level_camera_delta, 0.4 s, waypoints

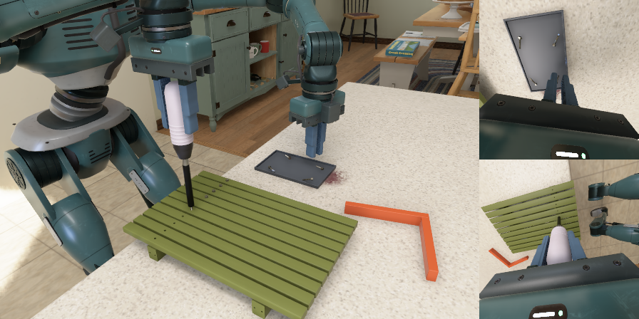R -97 200 484, 0 100 -1, -82 1 57, 33. L 143 352 669, 0 100 0, 82 0 58, 10. Base. Camera 394, -2 48 88, 100 4 0

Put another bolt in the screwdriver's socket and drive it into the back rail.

R499500498501500499467 L500500500 B500500500
